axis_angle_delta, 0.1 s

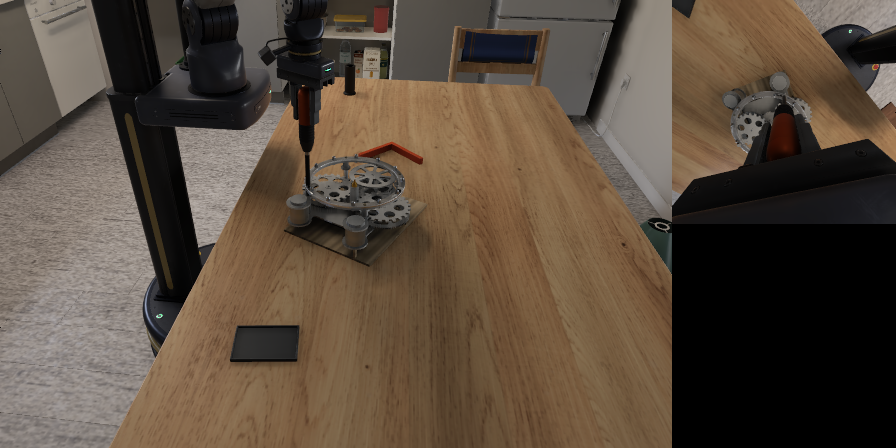R 343 -287 1031, -1 0 -100, -87 50 1, 33. Base. Camera 514 -1245 1439, -9 81 -57, 99 12 1

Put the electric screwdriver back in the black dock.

position: -0.1 0.1 0.1; rotation: -0.72 -0.66 -0.20 0.6; gripper: 0.0
base: 0.0 0.0 0.0
